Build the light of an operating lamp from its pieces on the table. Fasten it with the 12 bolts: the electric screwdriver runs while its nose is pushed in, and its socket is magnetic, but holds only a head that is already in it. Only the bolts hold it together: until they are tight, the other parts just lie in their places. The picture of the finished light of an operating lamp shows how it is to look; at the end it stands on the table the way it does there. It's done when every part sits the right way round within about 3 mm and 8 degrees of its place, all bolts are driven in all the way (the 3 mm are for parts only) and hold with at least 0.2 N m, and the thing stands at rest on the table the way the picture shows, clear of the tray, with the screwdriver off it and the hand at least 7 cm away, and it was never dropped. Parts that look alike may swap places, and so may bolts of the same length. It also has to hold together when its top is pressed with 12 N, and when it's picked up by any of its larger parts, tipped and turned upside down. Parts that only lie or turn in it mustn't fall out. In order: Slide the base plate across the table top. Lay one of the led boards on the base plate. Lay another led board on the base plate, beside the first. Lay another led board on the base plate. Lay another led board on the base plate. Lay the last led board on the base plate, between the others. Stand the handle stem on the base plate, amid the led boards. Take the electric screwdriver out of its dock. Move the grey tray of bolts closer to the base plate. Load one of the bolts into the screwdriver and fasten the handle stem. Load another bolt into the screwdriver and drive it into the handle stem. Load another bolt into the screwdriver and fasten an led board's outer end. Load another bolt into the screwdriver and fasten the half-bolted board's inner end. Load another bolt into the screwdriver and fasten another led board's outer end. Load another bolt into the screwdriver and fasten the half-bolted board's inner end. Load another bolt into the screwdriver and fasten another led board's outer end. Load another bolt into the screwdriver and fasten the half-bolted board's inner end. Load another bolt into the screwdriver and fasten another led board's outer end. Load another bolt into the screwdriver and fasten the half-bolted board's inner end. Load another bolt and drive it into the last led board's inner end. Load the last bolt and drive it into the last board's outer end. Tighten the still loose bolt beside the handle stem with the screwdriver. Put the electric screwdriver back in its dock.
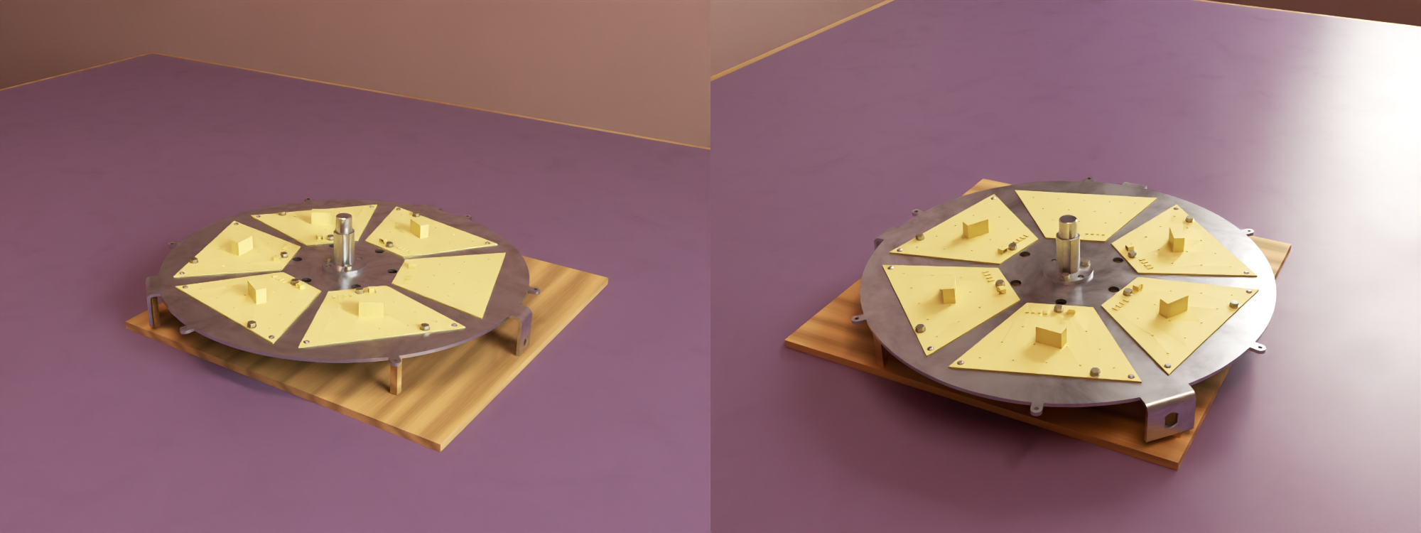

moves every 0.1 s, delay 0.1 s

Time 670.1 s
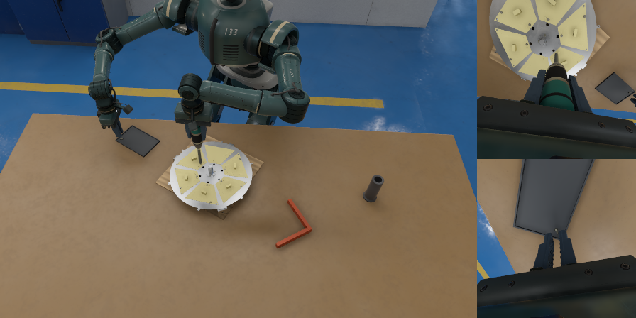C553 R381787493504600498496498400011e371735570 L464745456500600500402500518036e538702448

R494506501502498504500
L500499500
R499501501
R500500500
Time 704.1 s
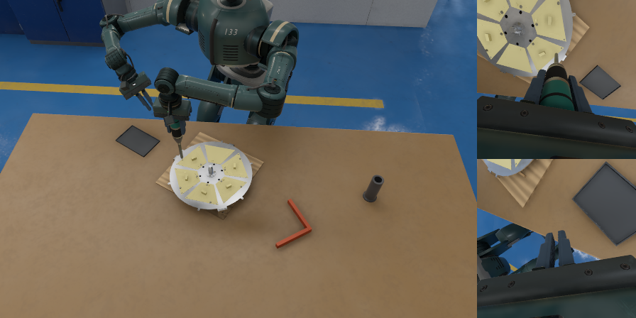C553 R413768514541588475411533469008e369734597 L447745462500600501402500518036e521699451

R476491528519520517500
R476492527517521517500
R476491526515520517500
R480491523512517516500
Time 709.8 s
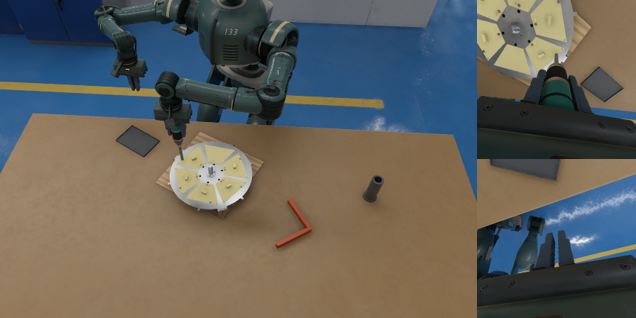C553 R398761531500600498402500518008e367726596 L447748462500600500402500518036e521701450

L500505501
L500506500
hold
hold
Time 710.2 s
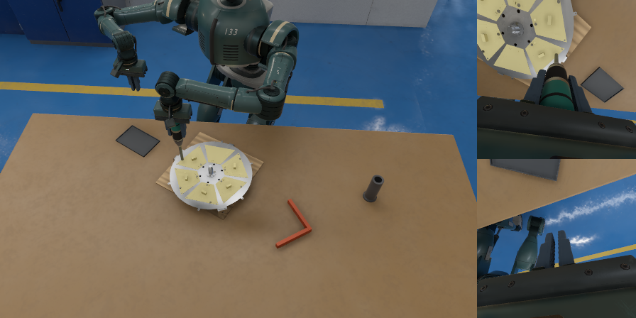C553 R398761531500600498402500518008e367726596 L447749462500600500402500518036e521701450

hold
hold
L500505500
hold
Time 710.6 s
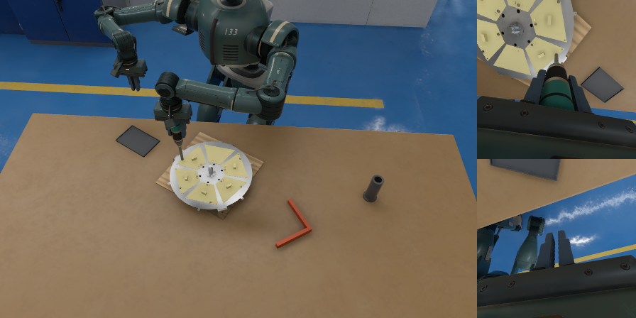C553 R398761531500600498402500518008e367726596 L447749462500600500402500518036e521701450

hold
hold
hold
hold
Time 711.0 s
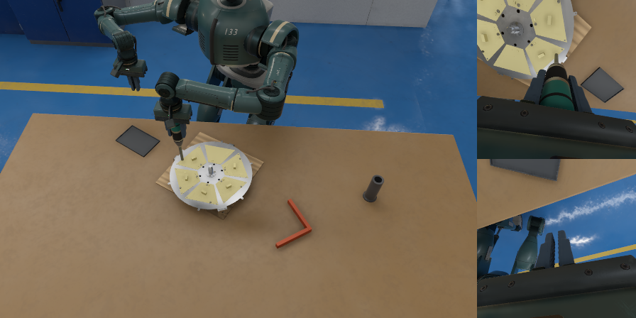C553 R398761531500600498402500518008e367726596 L447749462500600500402500518036e521701450

hold
hold
hold
hold
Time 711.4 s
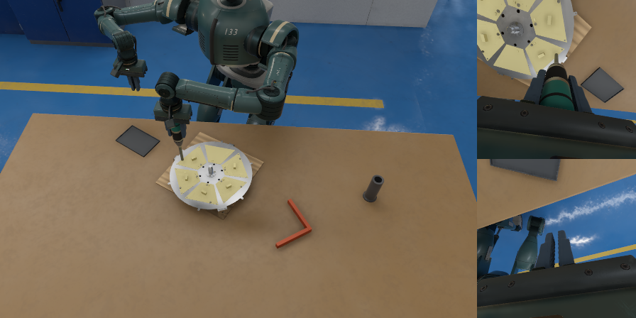C553 R398761531500600498402500518008e367726596 L447749462500600500402500518036e521701450

hold
hold
hold
hold
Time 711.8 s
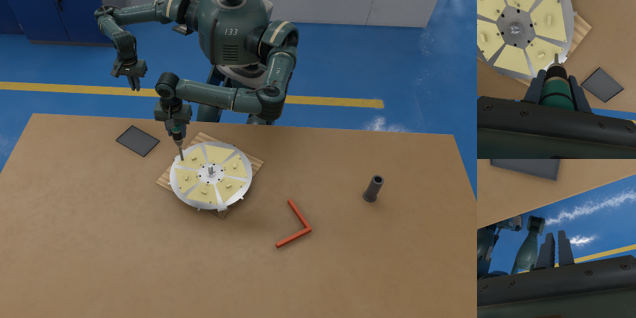C553 R398761531500600498402500518008e367726596 L447749462500600500402500518036e521701450

hold
L500504501
hold
hold
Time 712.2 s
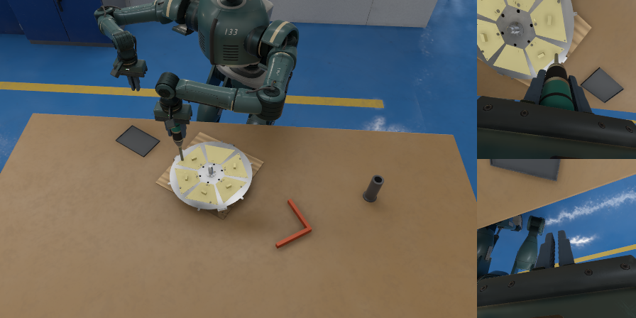C553 R398761531500600498402500518008e367726596 L447749462500600500402500518036e521701450

hold
hold
hold
hold
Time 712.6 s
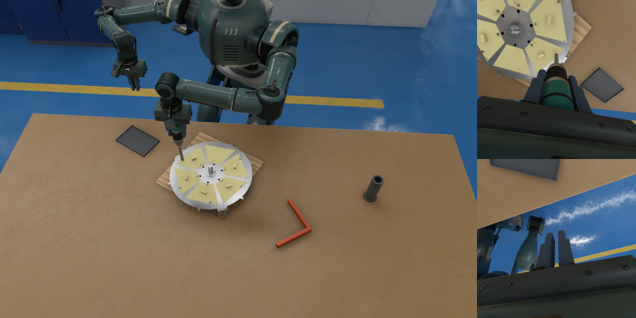C553 R398761531500600498402500518008e367726596 L447749462500600500402500518036e521701450

hold
hold
hold
hold
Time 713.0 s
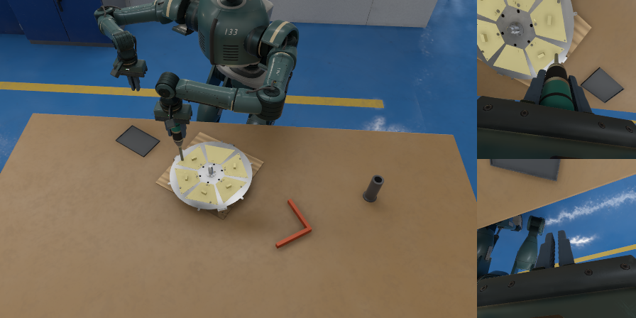C553 R398761531500600498402500518008e367726596 L447749462500600500402500518036e521701450

hold
L500495500
L501474500
L501462500
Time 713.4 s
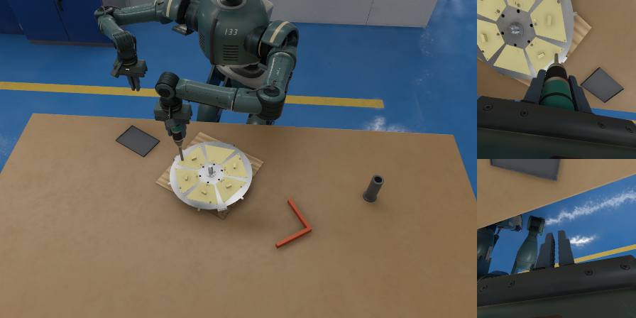C553 R398762531500600498402500518008e367726596 L447747462500600500402500518036e521699451

L500470501
L502489500
L508498497
L517499494
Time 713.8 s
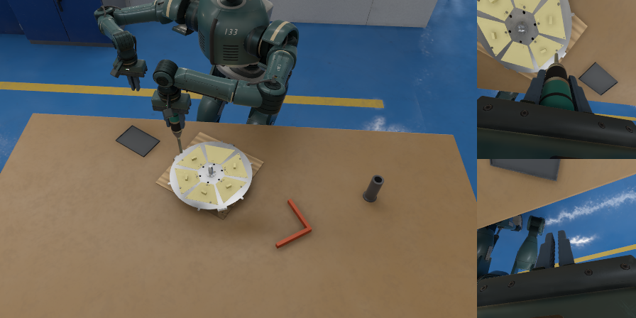C553 R398761531500600498402500518008e367726596 L447738462500600501402500518036e522696451

L529502490
L535507488
L532511490
L522513494
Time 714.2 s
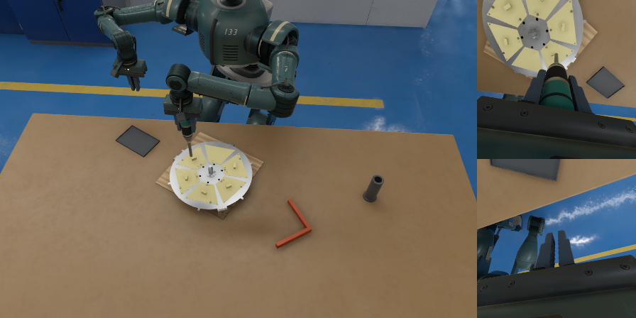C553 R398761531500600498402500518008e367726596 L460740458499600501402499518036e535699449

L511512497
L504509499
hold
hold
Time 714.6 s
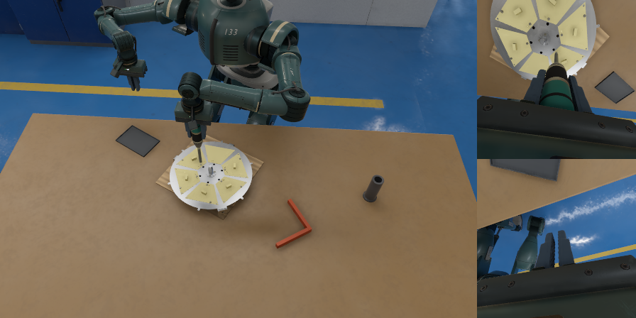C553 R398761531500600498402500518008e367726596 L464745456500600501402500518036e538701449

L500498500
hold
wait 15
L500501500
L500505500
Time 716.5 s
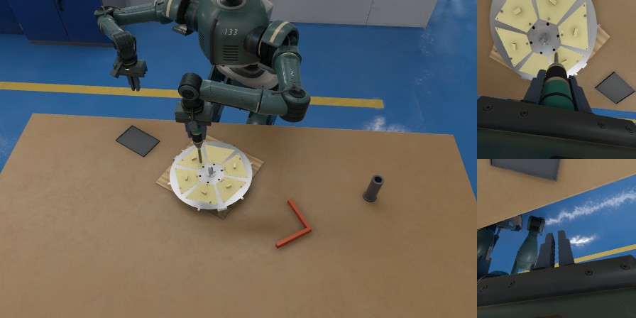C553 R398761531500600498402500518008e367726596 L464745456500600501402500518036e538701449

L499506500
L499504499
L499502499
L501501501
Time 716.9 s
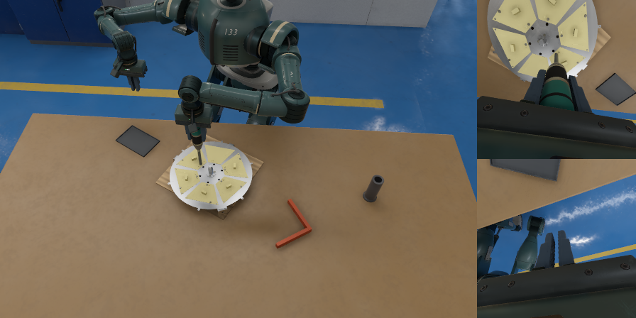C553 R398761531500600498402500518008e367726596 L464747456500600501402500518036e538702448

hold
L500500501
L499500500501500500500
L501500500
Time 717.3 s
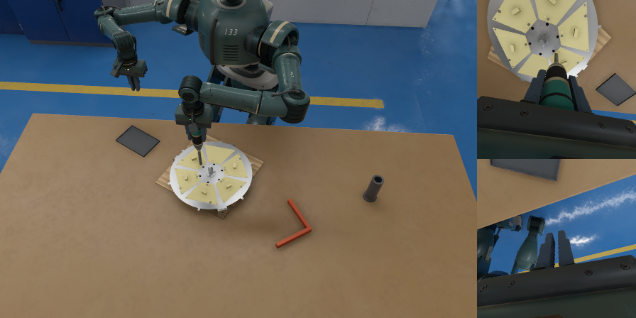C553 R398761531500600498402500518008e367726596 L464747456500600500402500518036e538702448

hold
L500500501
L499500502
L500501501
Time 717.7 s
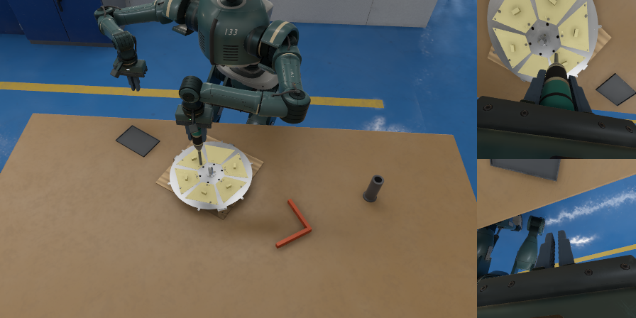C553 R398761531500600498402500518008e367726596 L464747456500600500402500518036e538702448

L500502500
L500504500
L500505500
hold
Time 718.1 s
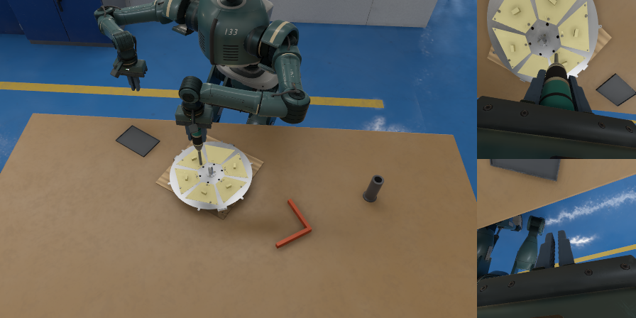C553 R398761531500600498402500518008e367726596 L464748456500600500402500518036e538702448

hold
L500500500
L500499500
hold
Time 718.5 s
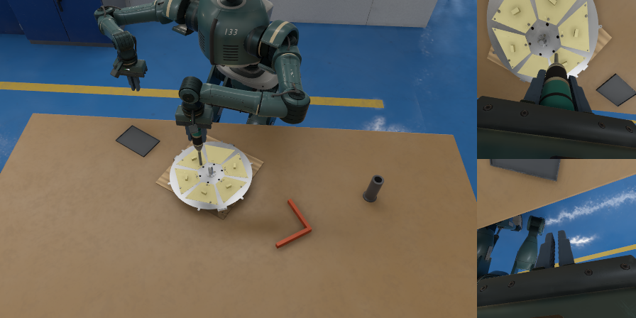C553 R398762531500600498402500518008e367726596 L464748456500600500402500518036e538702448

L500500500
hold
hold
hold
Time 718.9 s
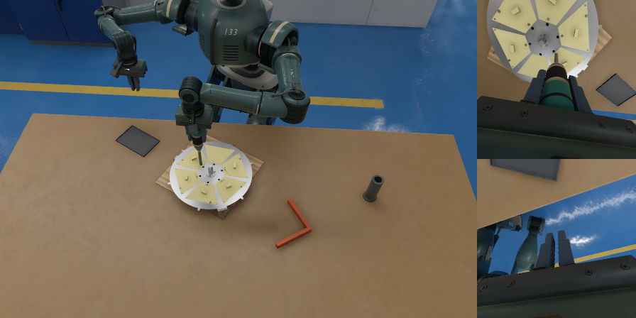C553 R398761531500600498402500518008e367726596 L464748456500600501402500518036e538702448

hold
hold
hold
hold
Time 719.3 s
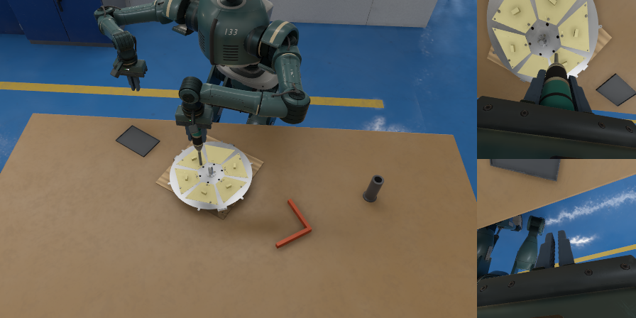C553 R398761531500600498402500518008e367726596 L464748456500600501402500518036e539702448

L500501501
L500502501
hold
L500503500
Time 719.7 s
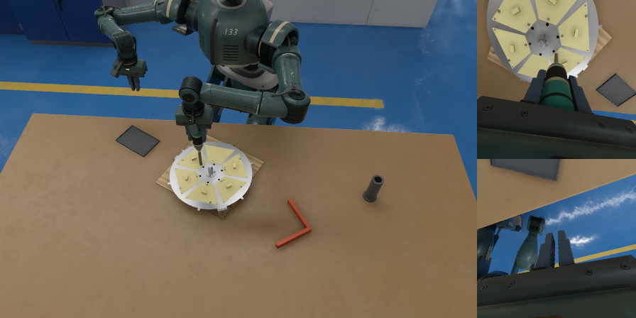C553 R398761531500600498402500518008e367726596 L464748456500600500402500518036e539703448

L500504500
hold
L500504501
L500504501
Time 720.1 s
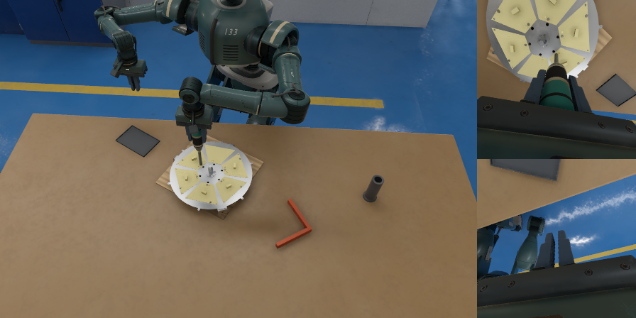C553 R398761531500600498402500518008e367726596 L464749456500600500402500518036e539703448

L500505500
hold
hold
hold
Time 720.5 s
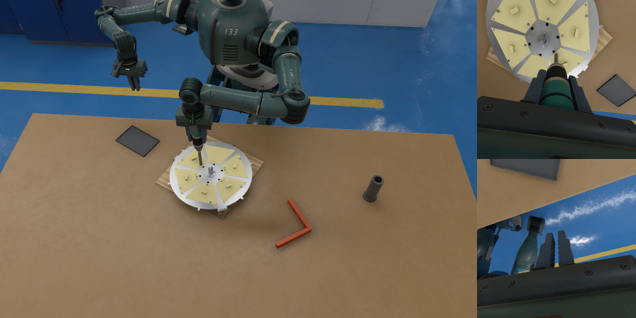C553 R398761531500600498402500518008e367726596 L464749456500600500402500518036e539703448

hold
hold
hold
hold
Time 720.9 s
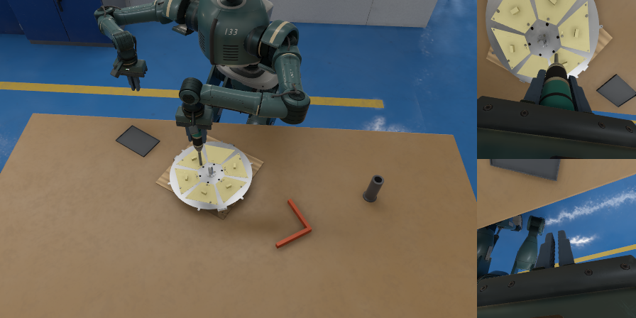C553 R398761531500600498402500518008e367726596 L464749456500600500402500518036e539703448

hold
hold
hold
hold
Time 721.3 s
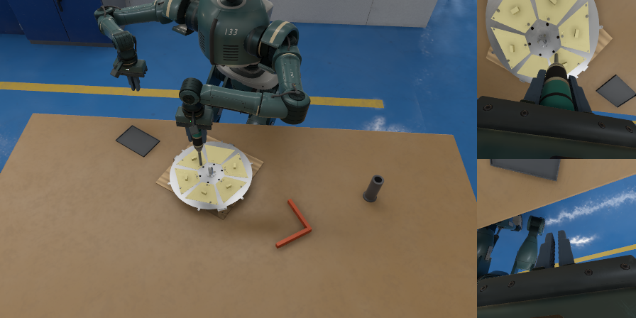C553 R398761531500600498402500518008e367726596 L464749456500600501402499518036e539703448

hold
hold
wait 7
L500489501
L499466501
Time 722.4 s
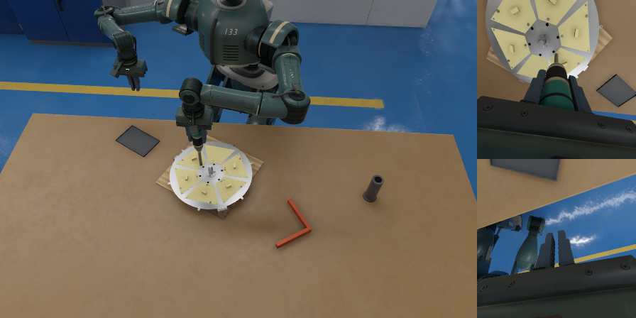C553 R398762531500600498402500518008e367726596 L464748456500600501402500518036e539702448

L499462501
L500478500
hold
L500499499
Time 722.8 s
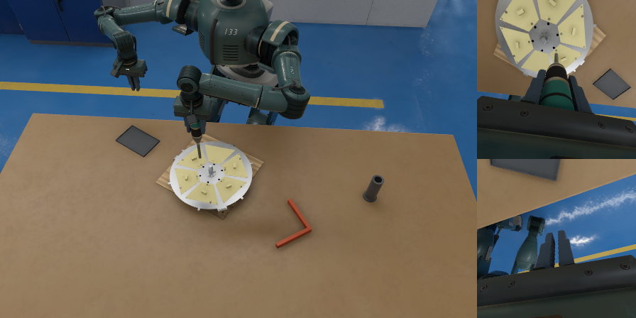C553 R398761531500600498402500518008e367726596 L464738456500600501402499518036e538698449

hold
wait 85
L500498500
L502496500
L507493500
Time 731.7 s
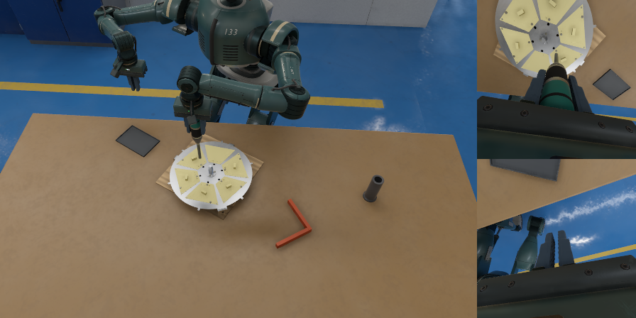C553 R398761531500600498402500518008e367726596 L464738456500600501402499518036e538698449

L516491500500501500500
L526490499
L535488498500502500500
L542485500500502500500e540496507
